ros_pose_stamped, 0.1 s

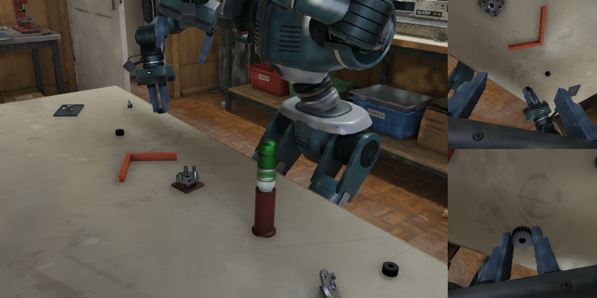R 335 -253 86, 0 25 -97, 41 -88 -23, 25. L 444 65 321, -1 -44 -90, 64 -69 33, 86. Base. Camera 923 886 499, -54 -75 -40, -81 58 0
right_pose: {position: {x: 0.3350, y: -0.2530, z: 0.0857}, orientation: {x: -0.970, y: -0.207, z: -0.027, w: 0.125}}
right_gripper: {position: 0.0247}
left_pose: {position: {x: 0.4445, y: 0.0648, z: 0.3210}, orientation: {x: 0.916, y: 0.330, z: -0.081, w: 0.212}}
left_gripper: {position: 0.0859}
base: {forward: 0.0000, left: 0.0000, turn_left: 0.000}

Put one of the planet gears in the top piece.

right_pose: {position: {x: 0.3463, y: -0.2339, z: 0.1059}, orientation: {x: -0.918, y: -0.328, z: -0.075, w: 0.208}}
right_gripper: {position: 0.0203}
left_pose: {position: {x: 0.4382, y: 0.0543, z: 0.3075}, orientation: {x: 0.845, y: 0.434, z: -0.148, w: 0.275}}
left_gripper: {position: 0.0834}
base: {forward: -0.0002, left: 0.0003, turn_left: 0.000}
